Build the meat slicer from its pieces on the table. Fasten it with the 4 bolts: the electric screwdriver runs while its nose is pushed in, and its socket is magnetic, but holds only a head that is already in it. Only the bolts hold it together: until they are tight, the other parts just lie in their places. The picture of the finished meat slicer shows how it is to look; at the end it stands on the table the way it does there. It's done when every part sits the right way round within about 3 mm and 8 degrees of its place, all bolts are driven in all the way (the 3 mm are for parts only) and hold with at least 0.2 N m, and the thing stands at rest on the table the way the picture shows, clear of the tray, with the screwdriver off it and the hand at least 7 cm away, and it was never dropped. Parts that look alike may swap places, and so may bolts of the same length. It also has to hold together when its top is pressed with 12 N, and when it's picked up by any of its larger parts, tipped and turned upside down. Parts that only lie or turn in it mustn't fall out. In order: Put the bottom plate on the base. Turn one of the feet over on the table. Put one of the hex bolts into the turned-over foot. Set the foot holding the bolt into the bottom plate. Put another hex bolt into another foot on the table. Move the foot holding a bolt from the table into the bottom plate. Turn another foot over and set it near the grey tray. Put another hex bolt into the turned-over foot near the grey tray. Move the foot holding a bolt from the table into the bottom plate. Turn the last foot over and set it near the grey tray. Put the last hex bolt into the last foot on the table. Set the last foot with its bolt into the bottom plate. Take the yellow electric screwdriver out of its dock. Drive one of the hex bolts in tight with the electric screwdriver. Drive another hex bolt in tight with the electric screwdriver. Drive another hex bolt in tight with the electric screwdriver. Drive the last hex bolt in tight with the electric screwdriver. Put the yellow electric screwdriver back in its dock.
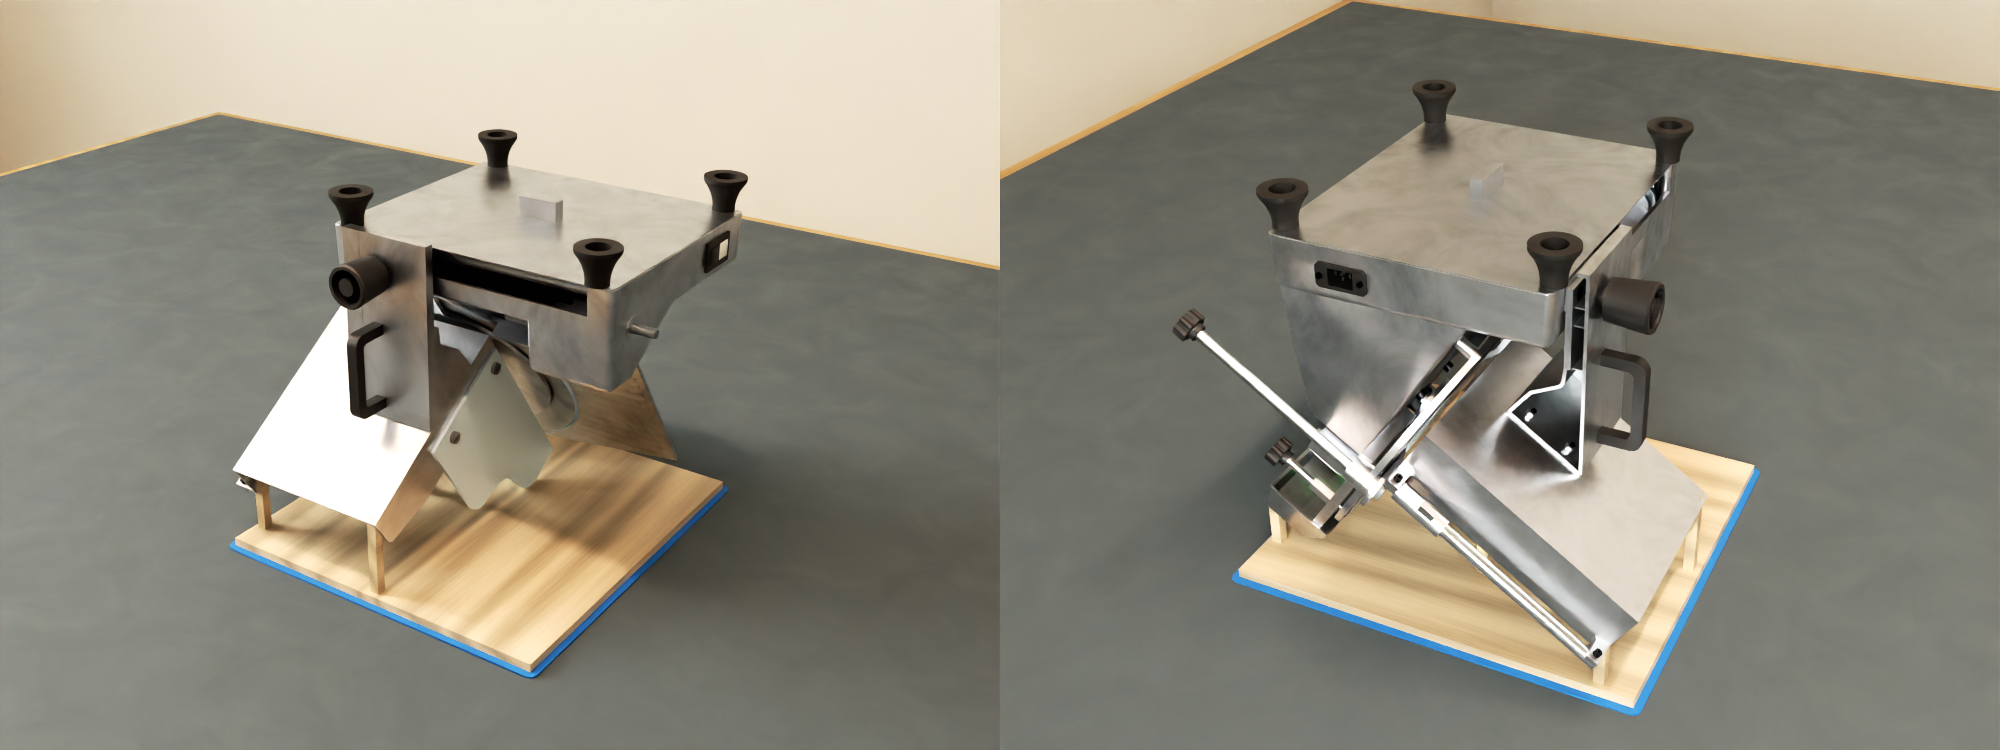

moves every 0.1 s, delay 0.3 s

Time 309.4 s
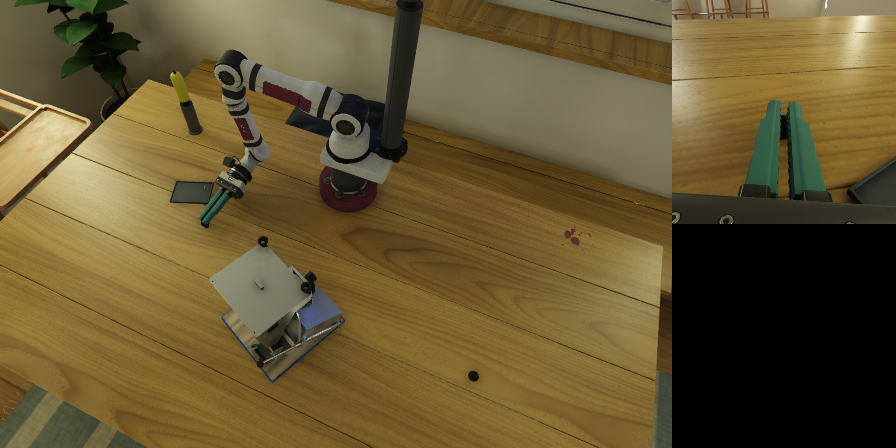C556 R401757429446526420418507557006

hold
hold
R501500500
R501500500500500501500
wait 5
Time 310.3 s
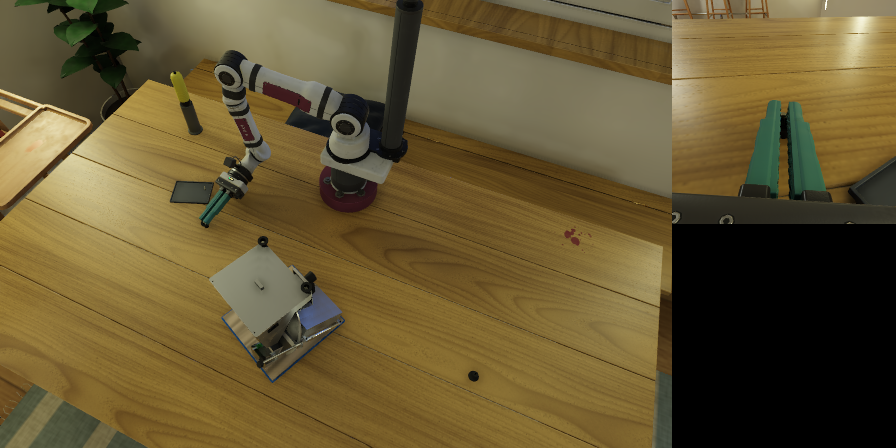C556 R401758429446526420418506557006

hold
hold
hold
R500500500500500500505
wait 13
R500500500500500500514
R500500500500500500507
hold
hold
hold
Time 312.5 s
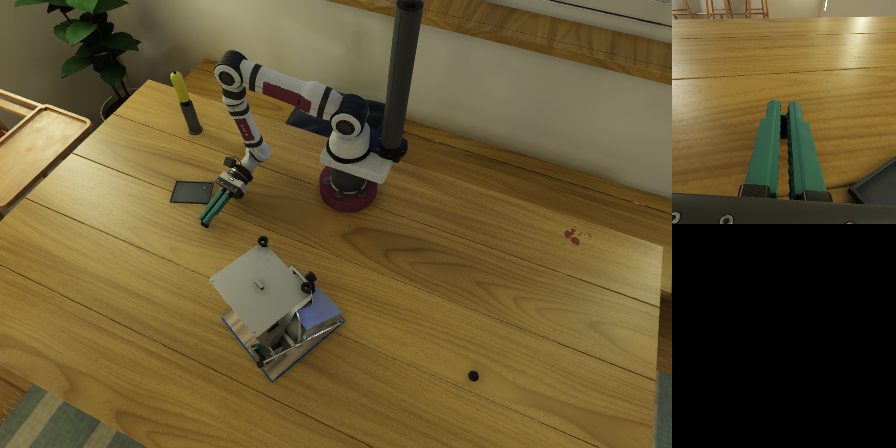C556 R401758429446526420418506557006

hold
hold
hold
hold
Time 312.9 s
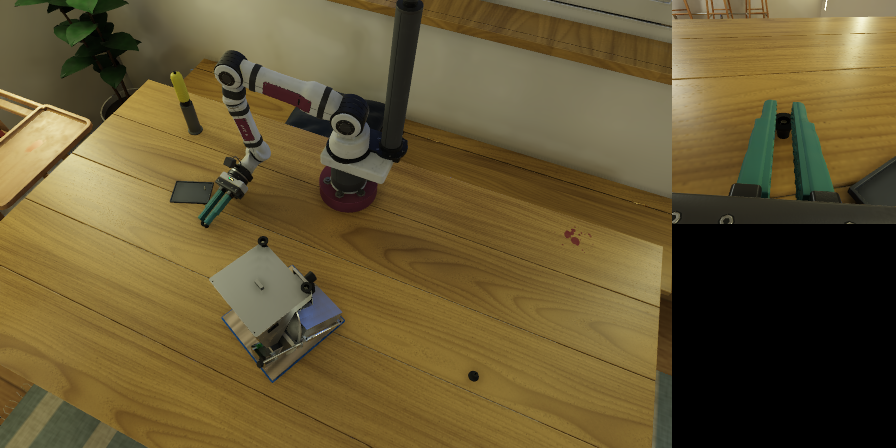C556 R401758429446526420418506557013

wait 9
R500499500
R500497500
R500494500
R500492500
R501490498500499500500
R504487494500495498500
R508486489501492496500
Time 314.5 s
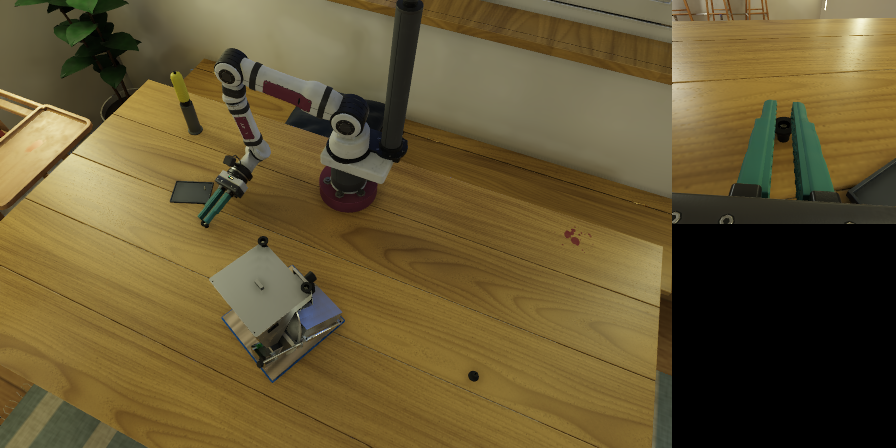C556 R402756429446526420418506557013

R511490486502489494500
R514494485503487493529
R516498485505486492500
R516500487507486492500
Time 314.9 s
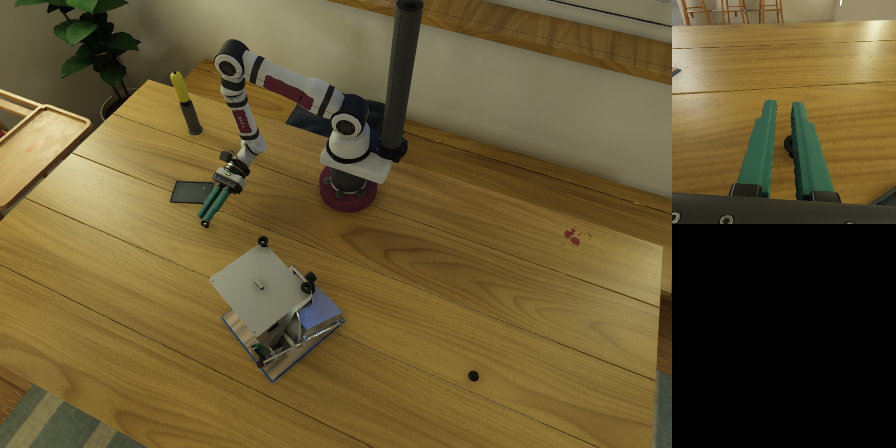C556 R404750426454529416414509550013

R516503491509487493500
R514505494511488493500
R512506497512489493500
R509507501514490494500
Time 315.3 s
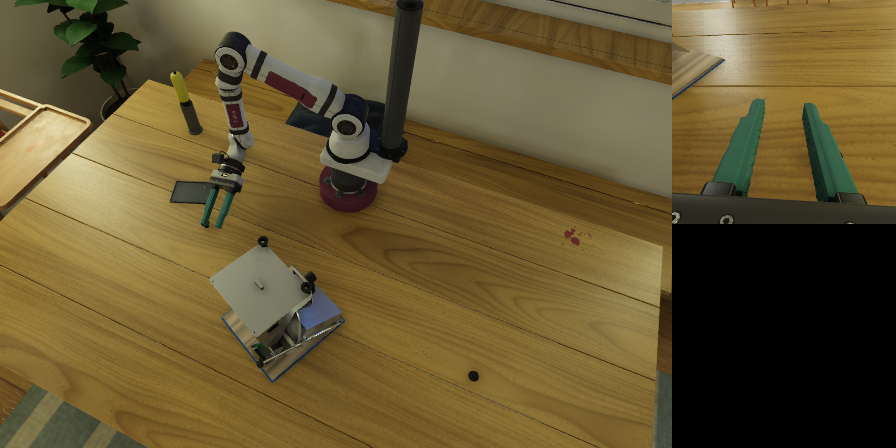C556 R410750419476541412407516533041

R505507504515491495500
R500507507516493496500
R496506510517495498500
R491505512518497501500
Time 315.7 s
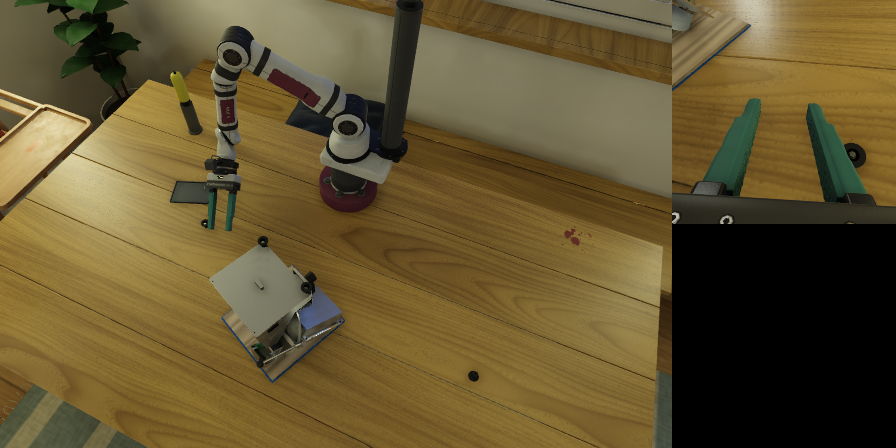C556 R415753418495559420404520521042

R486504513518499503500
R482502513517500504500
R480500512515501505500
R481502510513502506500
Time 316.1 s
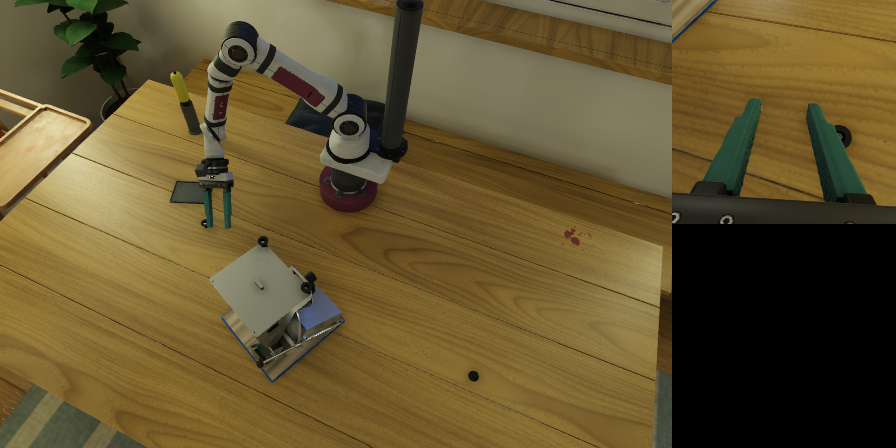C556 R412755422501578437403516519042

R483505508510502506500
R488508505506502504500
R494510502503501502500
R498509501
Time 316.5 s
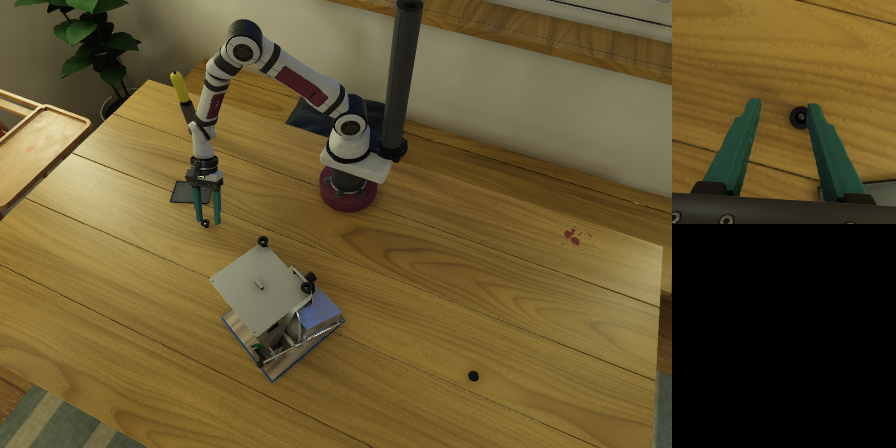C556 R404755427493589455403504523042

R500507501
R500505500
R500504500
hold
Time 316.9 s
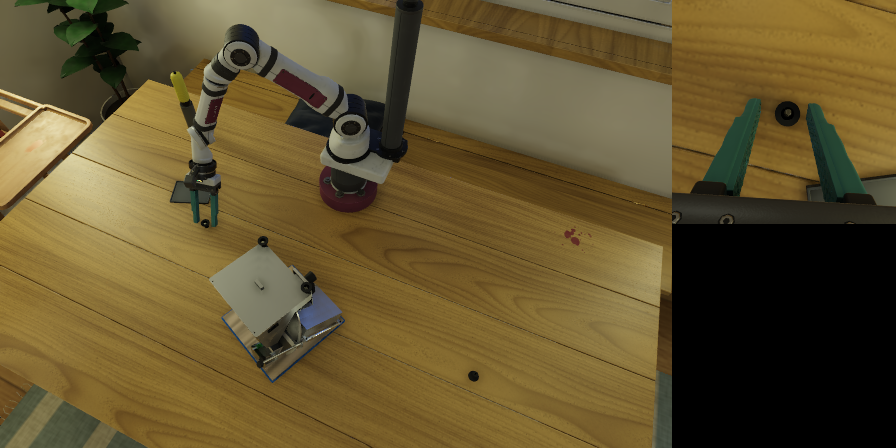C556 R402759428491591459403501524042

hold
hold
hold
hold
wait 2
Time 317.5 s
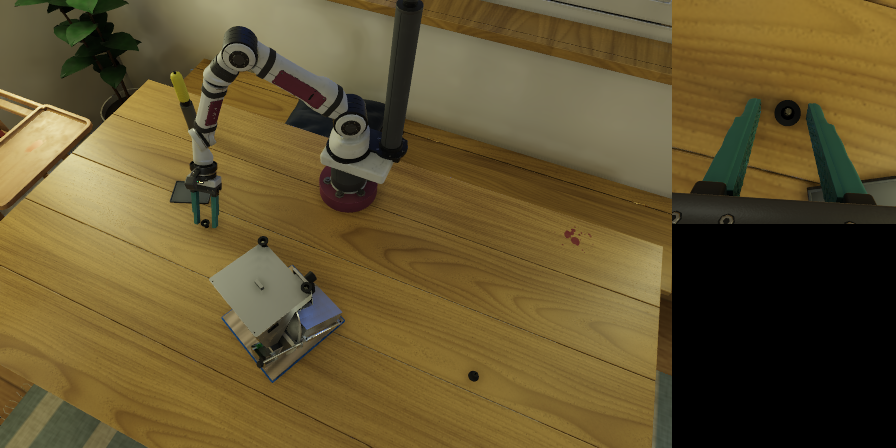C556 R402760428490591459403501524042

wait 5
R499500501
R498500502
R498500502
hold
hold
R500500500500500500460
R500500500500500500460
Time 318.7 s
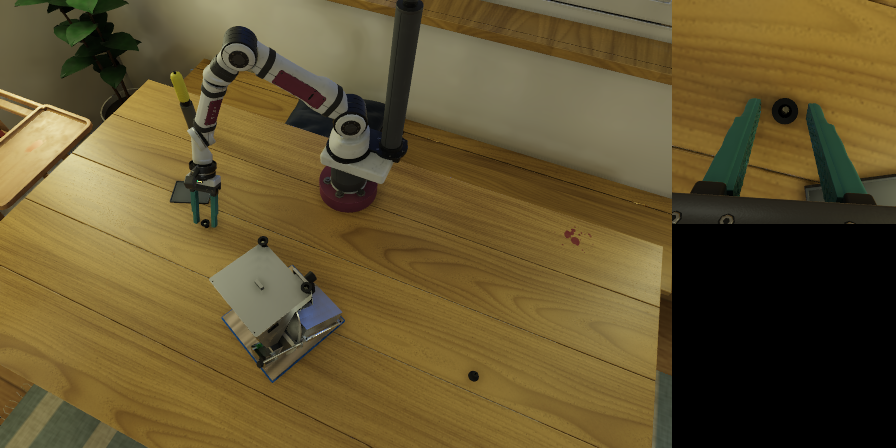C556 R401760429490591459403501524042

R500500500500500500460
hold
R500500500500500500474
hold
hold
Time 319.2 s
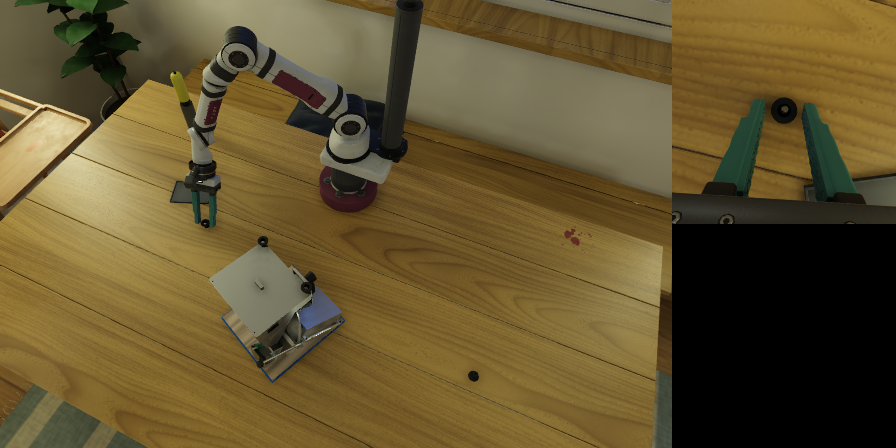C556 R401760429490591459403501524027

hold
hold
hold
hold
hold
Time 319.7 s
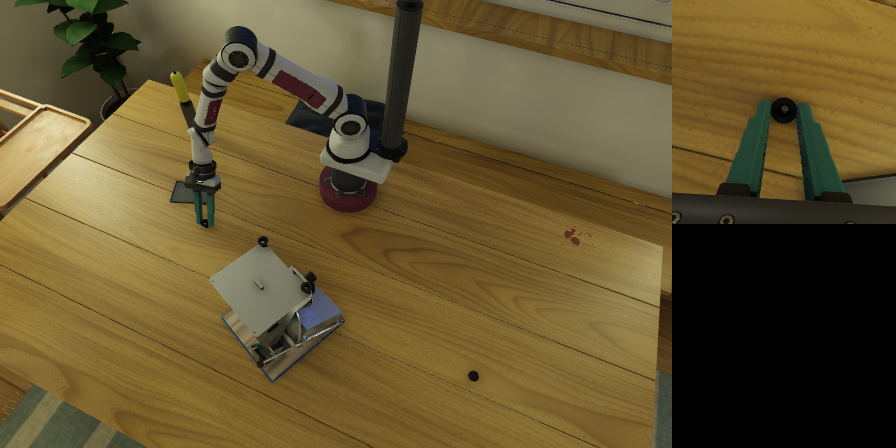C556 R401760429490591459403501524023

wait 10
R500498500
R500495500
R500491500
R500489500
R499483497
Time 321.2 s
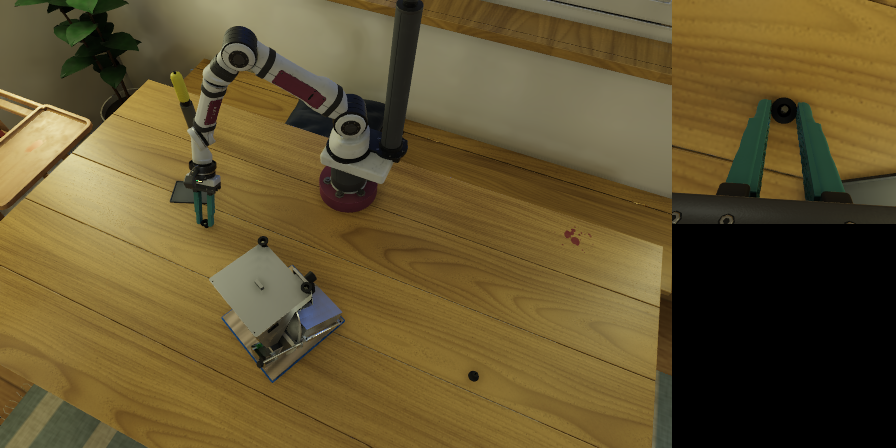C556 R401760429490591459403501524023

R498477494499499500500
R497470488498497500500
R497466482498496500500
R498464475499495500500
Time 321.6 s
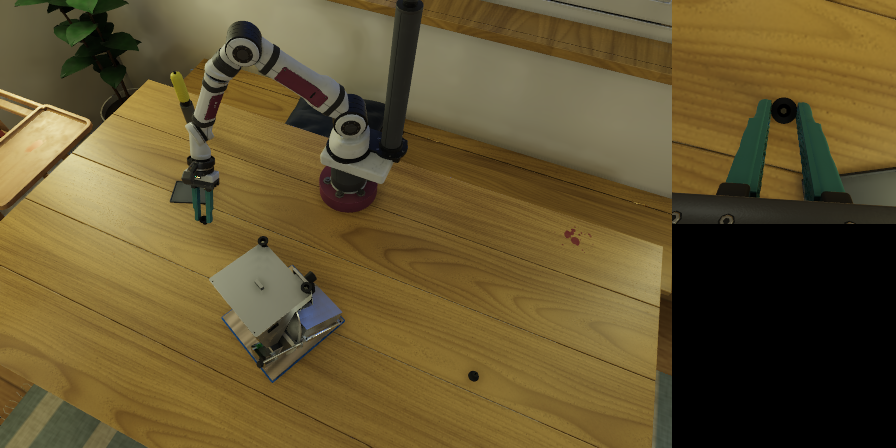C556 R401755429490591459403501524023

R499464469498495500500
R502465464498494500500
R503466462499493500500
R505468461499493499500
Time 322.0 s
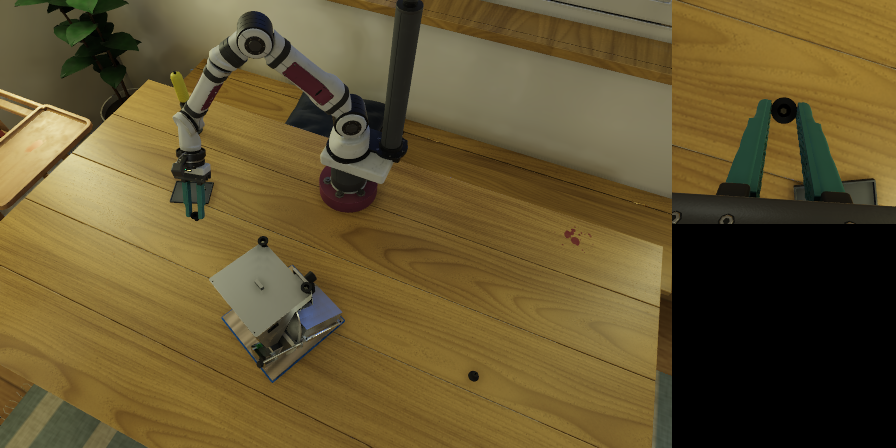C556 R400740421492590458402501519023

R508471461498493499500
R511473460499493499500
R514474460499494499500
R516476460499494500500
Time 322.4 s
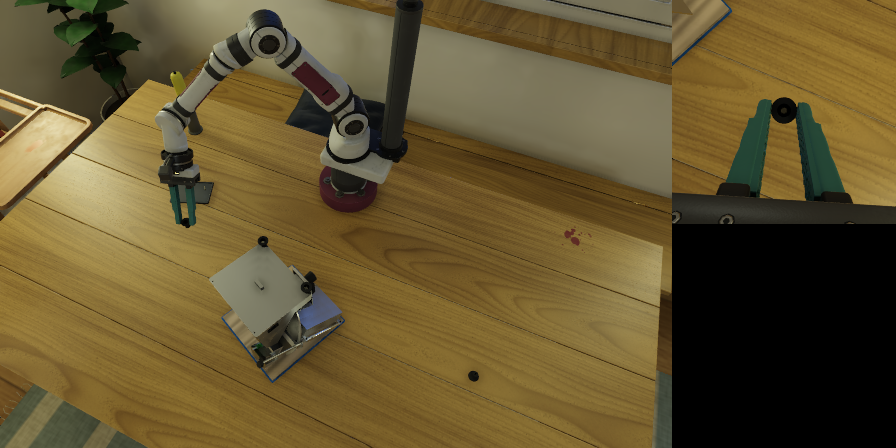C556 R401725404497590457400501510023

R518478459500493500500
R522480459500493499500
R525483460500494499500
R527486460500494500500
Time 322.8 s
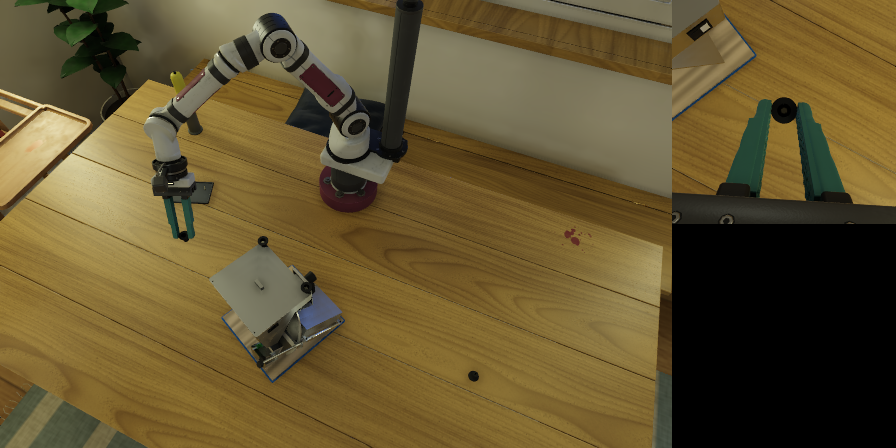C556 R407714387501590457400502500023

R529489460500494500500
R532493461499494500500
R534497462499494500500
R535500464499494500500
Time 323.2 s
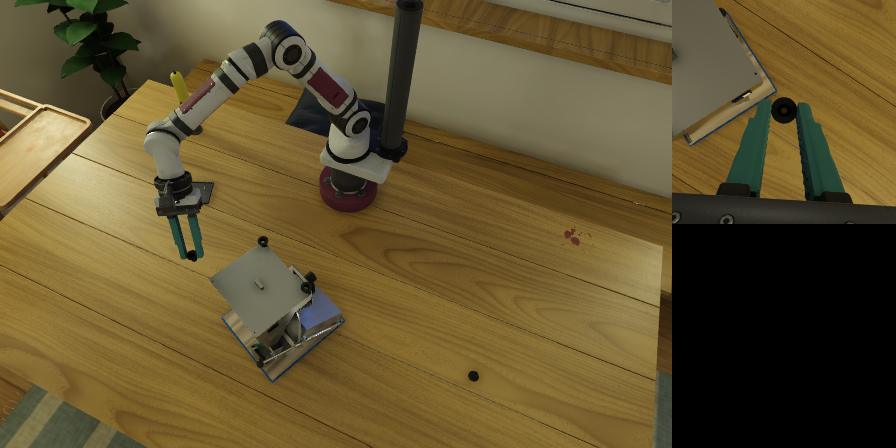C556 R418706369505591459400502490023

R535502465499493499500
R534504469499494499500
R532506473499495500500
R527508479499496500500
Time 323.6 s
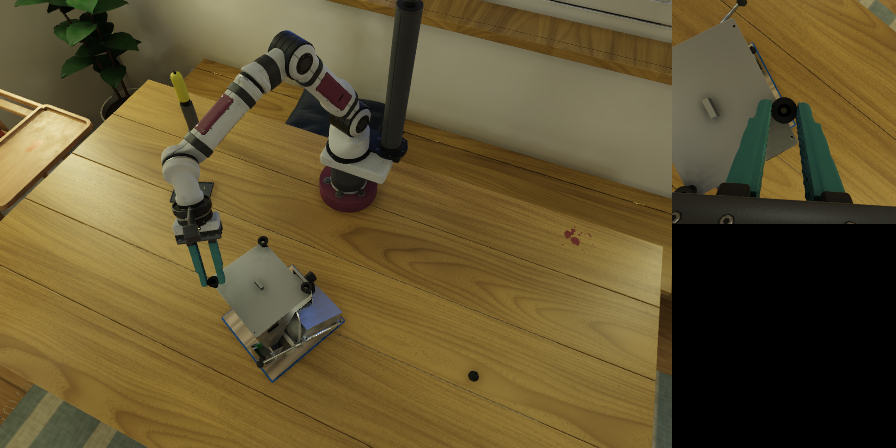C556 R433704352508591460402501482023

R520509484499497499500
R513510491499498499500
R507510496
R503506499500499500500
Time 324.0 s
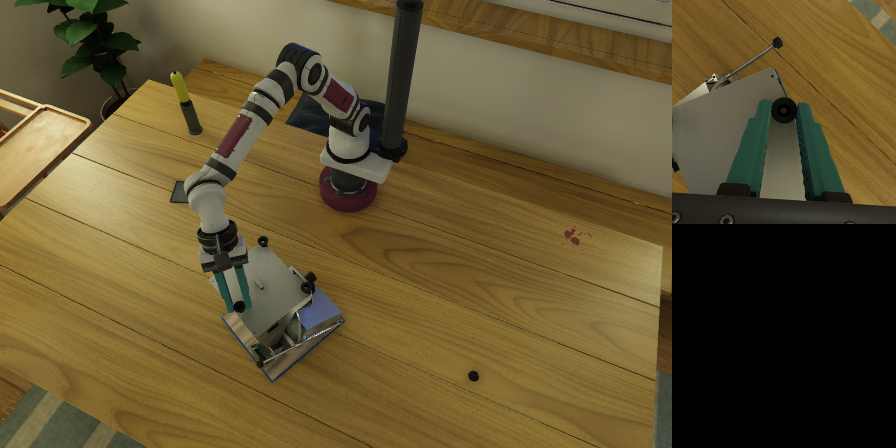C556 R445706341511591461403501475023

hold
hold
hold
hold
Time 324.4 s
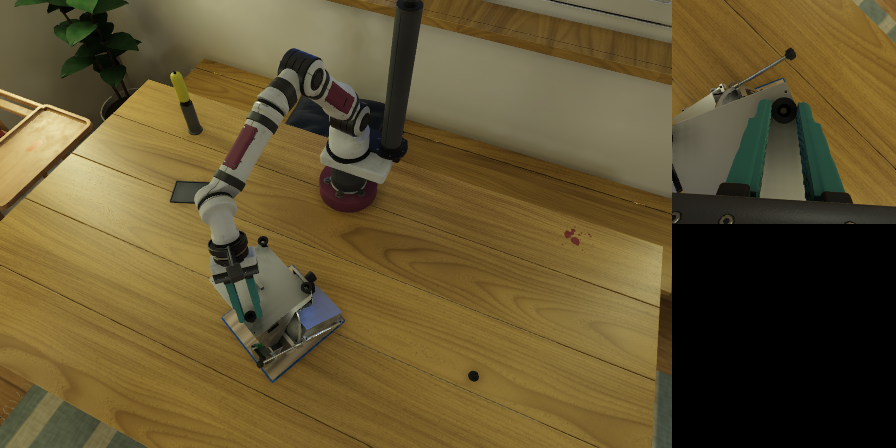C556 R450710338513591460404501472023

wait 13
R500501499
R501502495
R502502491
R502502490
R501502490
R501502493
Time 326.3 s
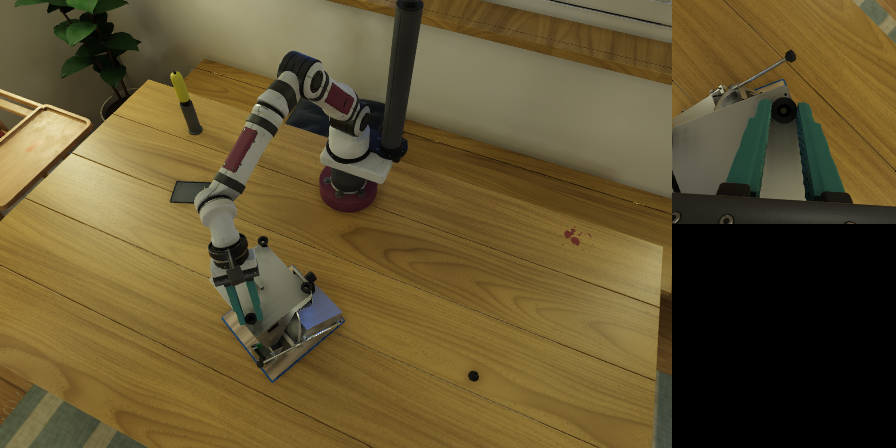C556 R451711336513591461404502472023

R501501496
R500500498
hold
hold
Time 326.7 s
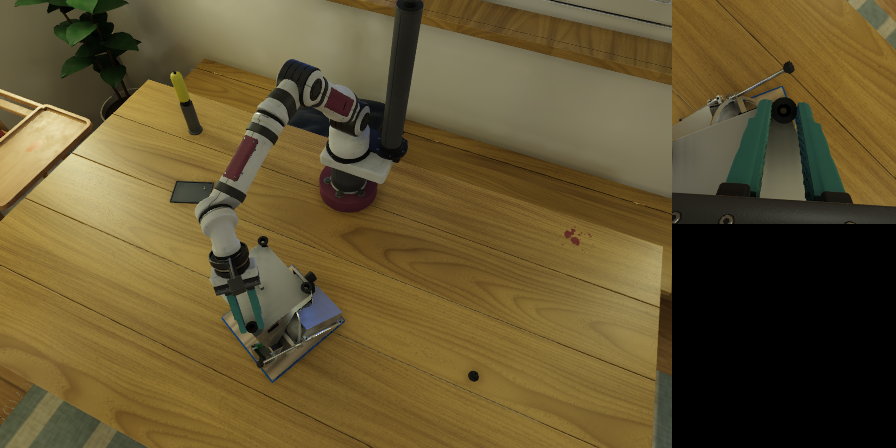C556 R451712333513591461404502472023

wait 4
R500503500
R500505500
R500505500
R500504500
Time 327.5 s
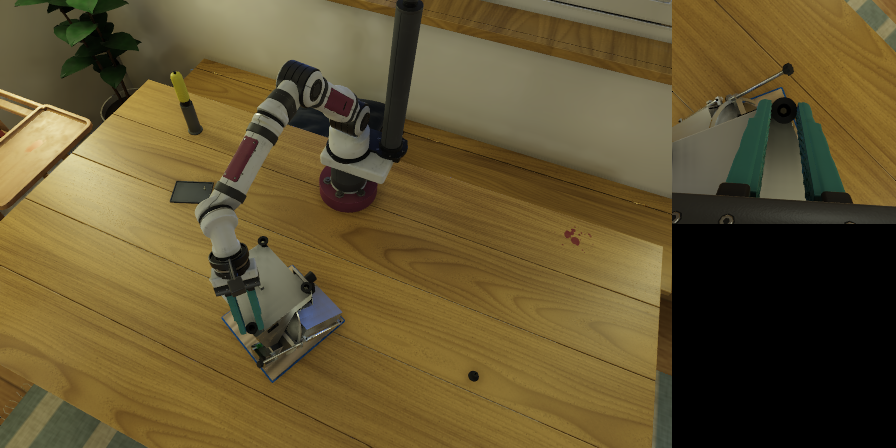C556 R451712332513591461404501472023

hold
hold
hold
hold
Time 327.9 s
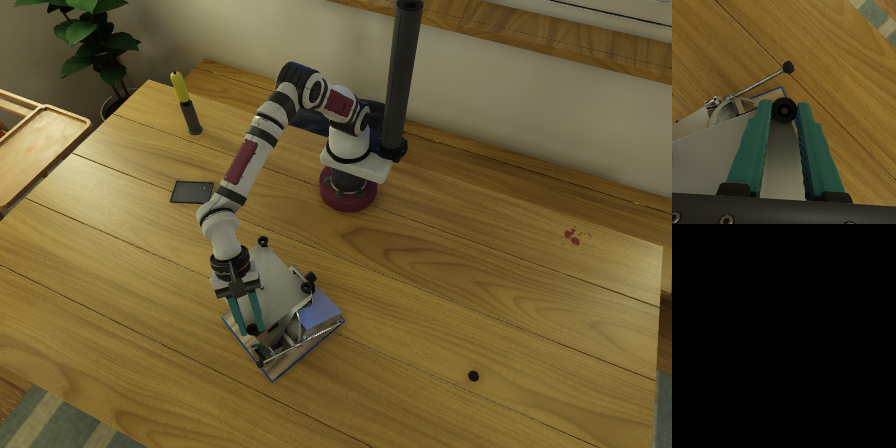C556 R451714332513591461404501472023

hold
hold
hold
hold
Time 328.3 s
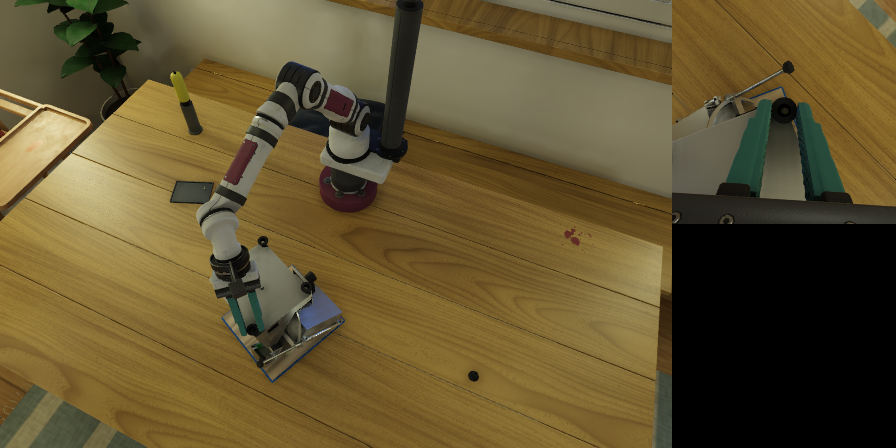C556 R451714332513591461404501472023

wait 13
R501500500500500501500
hold
hold
hold
hold
hold
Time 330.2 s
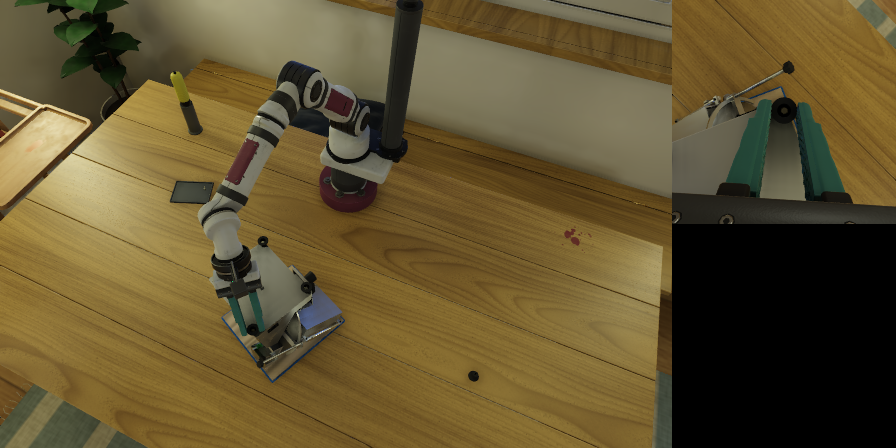C556 R452714332512591461404501472023

hold
hold
hold
hold
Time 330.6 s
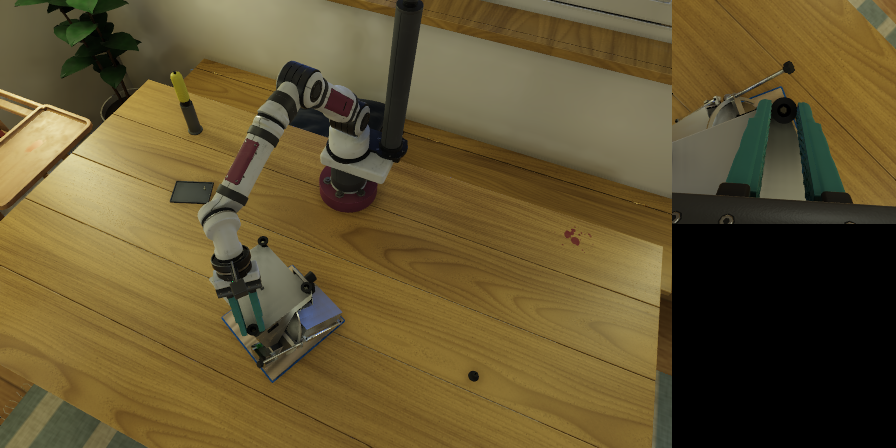C556 R452714332512591461404501472023

hold
R500500500500500501500
hold
hold
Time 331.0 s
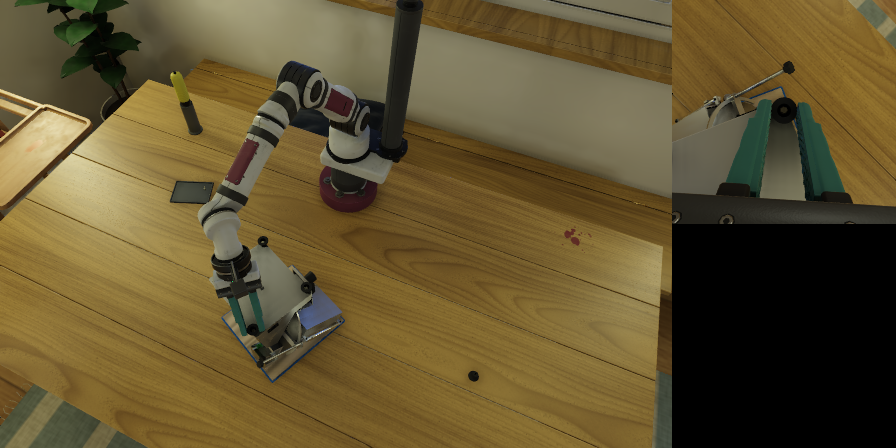C556 R452714332512591461404501472023

R500500500499500500500
hold
hold
hold
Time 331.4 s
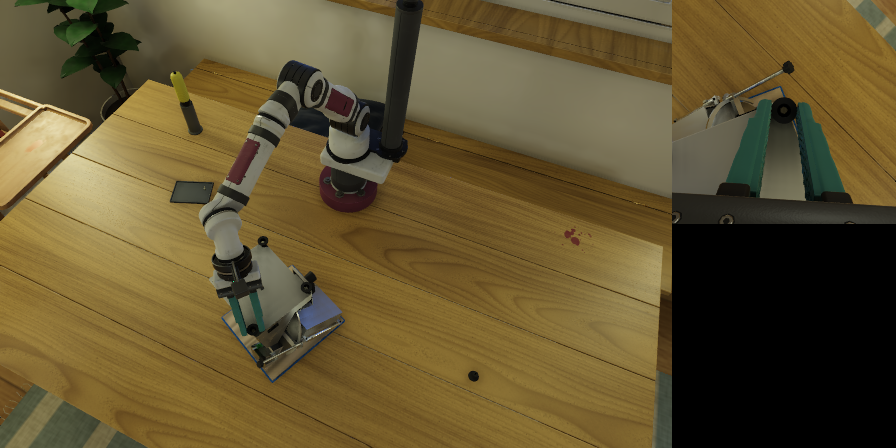C556 R452714332511591461404500472023

hold
hold
hold
hold
hold
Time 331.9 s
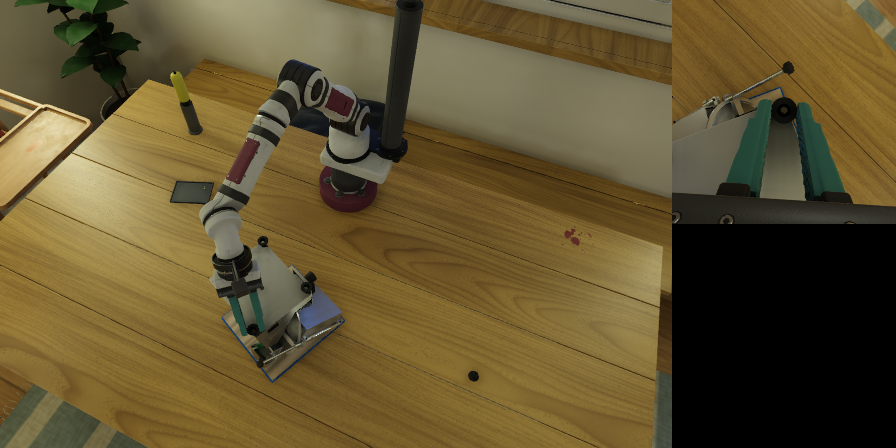C556 R452714332511591460404500472023

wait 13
R500500500500500500504
hold
hold
hold
hold
hold
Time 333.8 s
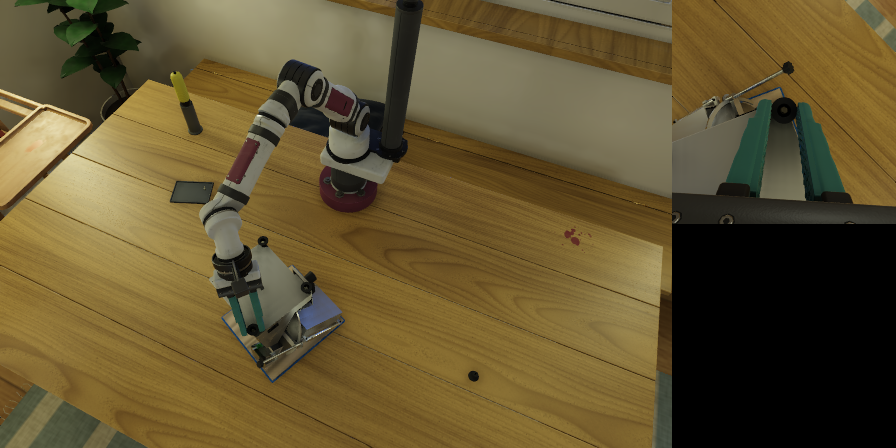C556 R452714332511591460404499472023

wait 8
R500500500500500500514
R500500500500500500513
hold
hold
hold
hold
hold
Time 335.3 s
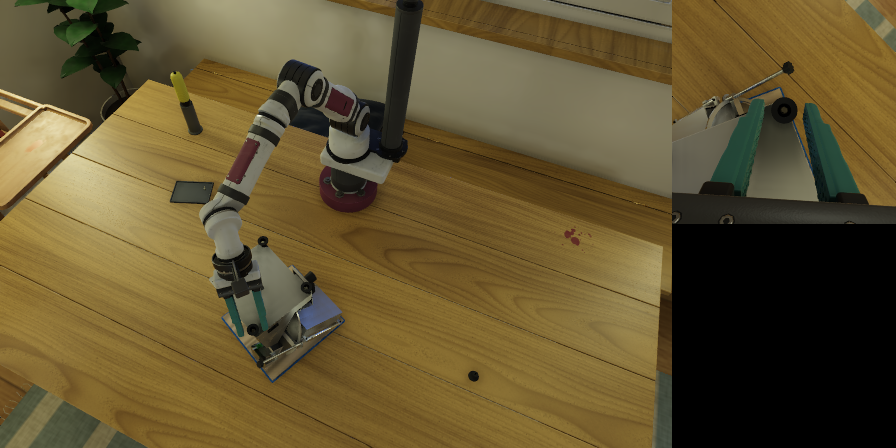C556 R452714332511591460404499472036

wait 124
R500498500
R500495500
R500492500
R500489500
R502486499501499501500
R507485497502497502500
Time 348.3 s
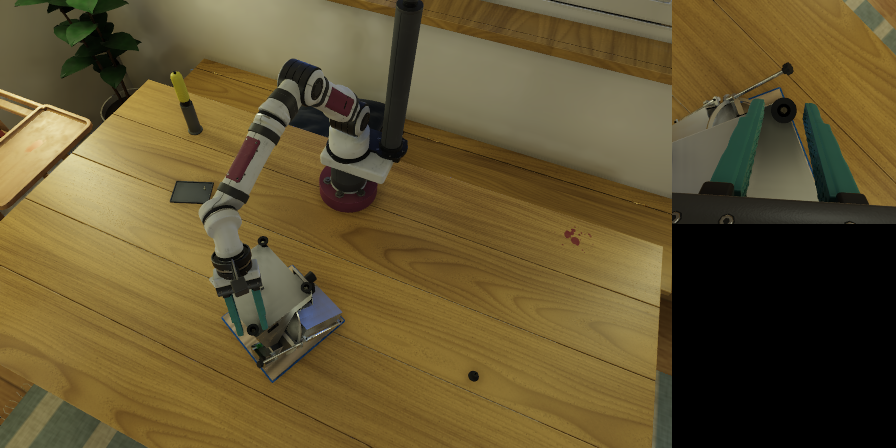C556 R452712332511591460404499472036

R513489495503493504500
R518496494505490506500
R523504493506488507500
R526510492506486508500
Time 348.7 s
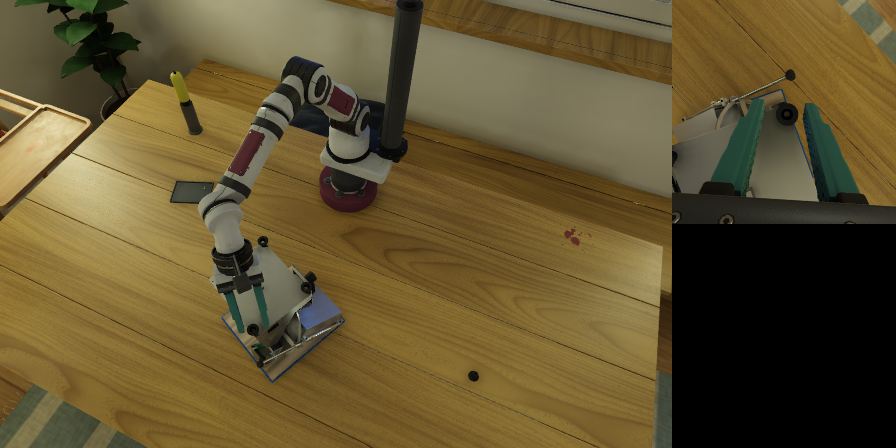C556 R454706331510592462405498468036

R526513492506485508500
R526515493507486509500
R526515493506486509506
R526516493506485509500
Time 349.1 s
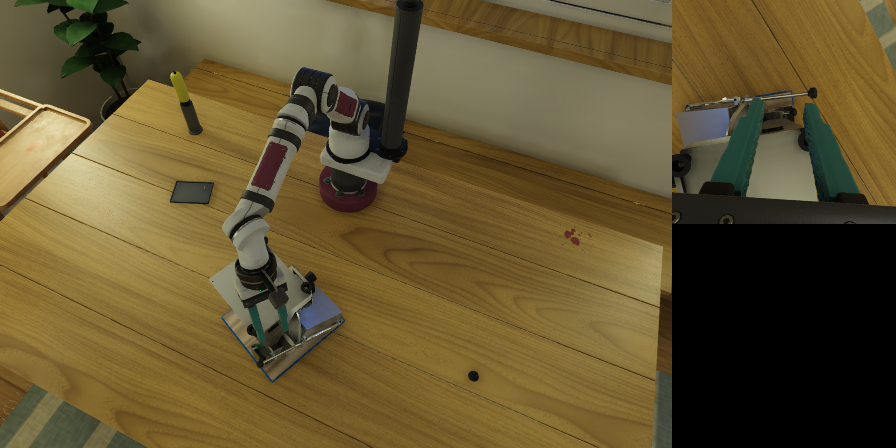C556 R464708328506596472414491450036

R526516493505485510500
R526515493505486510500
R526515494505486509500
R525515495504485509500
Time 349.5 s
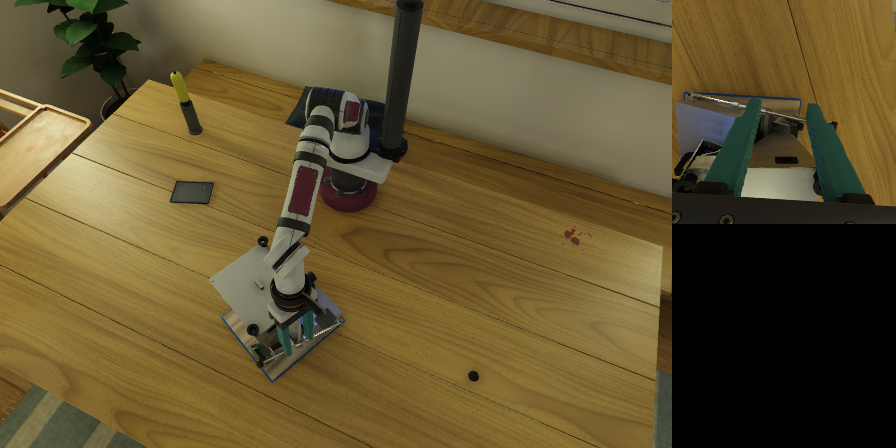C556 R476715324497598482429485431042

R526515495503485510500
R526514494503485510500
R527514495503485510500
R527514496503485510500
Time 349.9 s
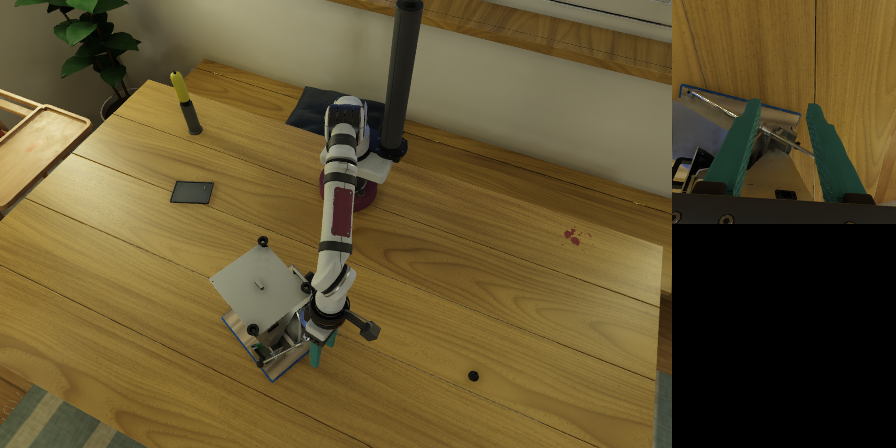C556 R488721321485598487449481416042

R527514496503485510500
R528513495502485510500
R529512495502485510500
R529512496502485510500
